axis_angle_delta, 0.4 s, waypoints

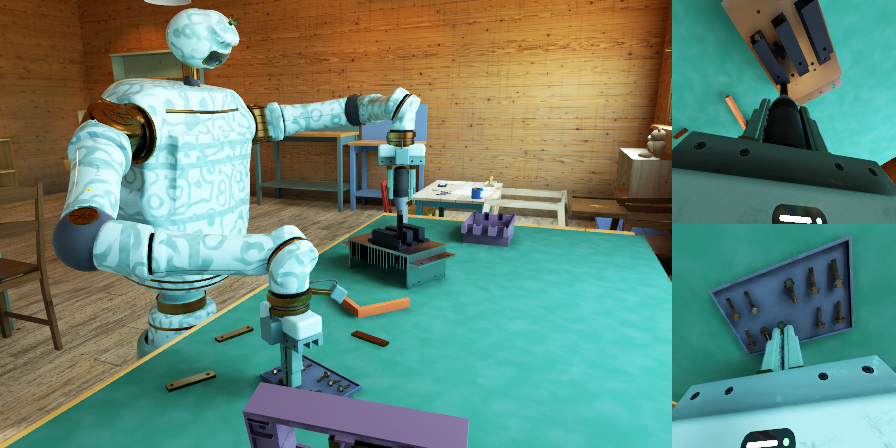R 512 -313 17, -1 0 -100, 89 -45 -1, 4. L 526 224 232, 0 0 -100, 94 35 0, 37. Base. Camera 880 -937 445, -40 88 -23, 91 41 -1

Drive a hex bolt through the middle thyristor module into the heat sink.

right position: 0.0 0.0 0.0; gripper: 0.0
left position: -0.1 0.0 -1.1; rotation: -0.56 -0.81 -0.17 0.1; gripper: 2.7
base: 0.0 0.0 0.0
